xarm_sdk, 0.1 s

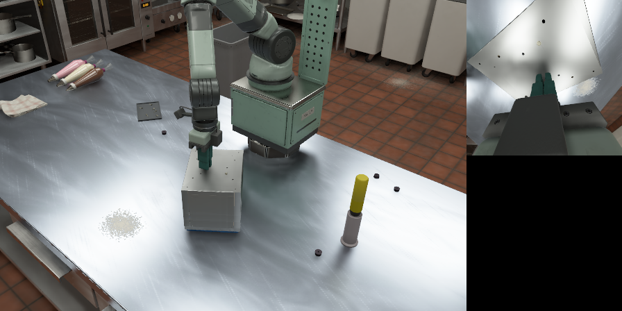R 420 64 166, 1 -3 -100, 96 27 0, 6. Camera 1136 790 892, -62 -54 -57, -66 75 0
arm.set_servo_cartesian([419.6, 63.5, 166.3, -179.9, 1.7, 105.9])
arm.set_gripper_position(54)

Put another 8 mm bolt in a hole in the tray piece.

arm.set_servo_cartesian([417.4, 62.9, 165.3, -179.9, 1.7, 115.4])
arm.set_gripper_position(0)
